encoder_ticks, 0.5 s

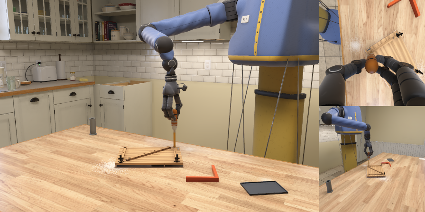R joints 74 27 -96 101 -75 -14 139, 678 -26 198, -3 9 -100, 92 38 1, 18, tips 0 -25 175, 15 18 176, -15 13 176. Torso joints 935. Base. Camera 1497 1141 523, -52 -83 -19, -85 53 0
2891,2357,961,3199,1190,1891,3634,18,0,-25,175,15,18,176,-15,13,176,935,0,0,2048

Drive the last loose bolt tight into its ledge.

2928,2352,903,3201,1236,1915,3643,3,0,-6,168,15,-6,165,-15,9,175,933,0,0,2048
